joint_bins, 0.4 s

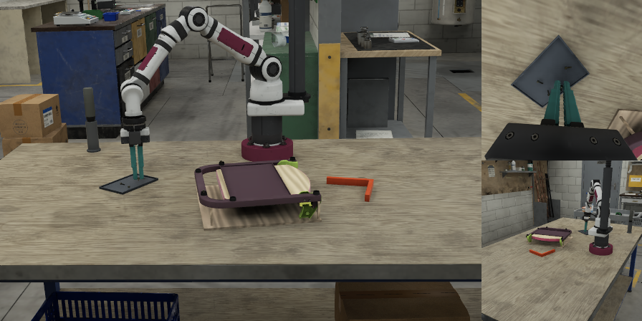R joints 56 50 89 -5 46 -83, 277 -372 29, 8 2 -100, -17 98 0, 6. Camera 2108 45 635, -95 -6 -29, -5 100 -3

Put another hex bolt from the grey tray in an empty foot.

120 130 105 105 179 156 0
